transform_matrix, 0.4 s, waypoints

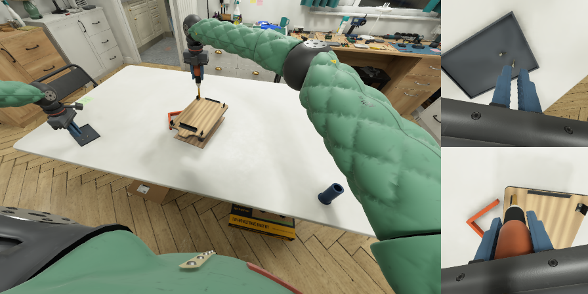R 888 333 214, 2 3 -100, 13 -99 -3, 34. L 506 834 55, -1 0 -100, -92 -39 0, 11. Camera 137 29 605, 63 15 -76, 24 -97 1
right matrix: 0.991 0.131 0.022 0.888 0.131 -0.991 0.033 0.333 0.026 -0.030 -0.999 0.214; gripper: 0.034
left matrix: 0.388 -0.922 -0.006 0.506 -0.922 -0.388 0.002 0.834 -0.004 0.005 -1.000 0.055; gripper: 0.011

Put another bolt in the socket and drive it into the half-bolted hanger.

right matrix: 0.994 0.111 0.019 0.887 0.110 -0.993 0.037 0.333 0.023 -0.035 -0.999 0.217; gripper: 0.000
left matrix: 0.388 -0.922 -0.006 0.507 -0.922 -0.388 0.002 0.834 -0.004 0.005 -1.000 0.054
